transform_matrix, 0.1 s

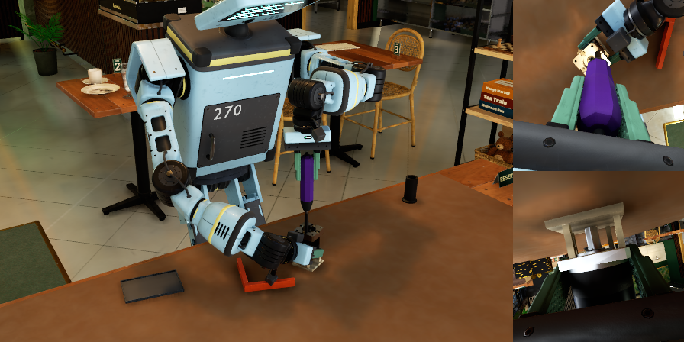R 481 -17 45, -37 82 -43, -91 -41 0, 60. L 494 -39 277, 4 1 -100, -50 -87 -2, 32. Camera 1559 -826 870, -78 47 -40, 52 86 -1
right matrix: 0.179 -0.912 -0.369 0.481 -0.396 -0.410 0.821 -0.017 -0.900 -0.001 -0.435 0.045; gripper: 0.060
left matrix: 0.866 -0.498 0.038 0.494 -0.498 -0.867 0.006 -0.039 0.030 -0.024 -0.999 0.277; gripper: 0.032

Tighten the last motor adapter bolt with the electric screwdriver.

right matrix: 0.178 -0.912 -0.369 0.482 -0.398 -0.410 0.821 -0.017 -0.900 0.001 -0.436 0.044; gripper: 0.054
left matrix: 0.866 -0.501 0.015 0.493 -0.501 -0.866 -0.007 -0.040 0.017 -0.001 -1.000 0.267; gripper: 0.026
